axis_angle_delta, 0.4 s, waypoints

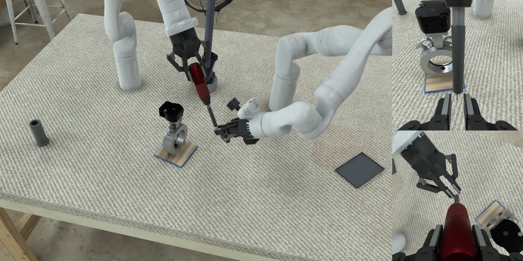R 383 47 354, 19 38 -91, 48 -84 -25, 35. L 428 145 178, -34 -73 -59, -91 42 0, 15. Camera 1250 253 989, -69 -16 -70, -23 97 0

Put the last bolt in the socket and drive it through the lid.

right position: -0.3 -1.2 2.8; rotation: 0.87 -0.47 -0.15 0.2; gripper: 2.5
left position: 0.7 2.5 0.0; rotation: 0.28 -0.80 -0.53 0.8
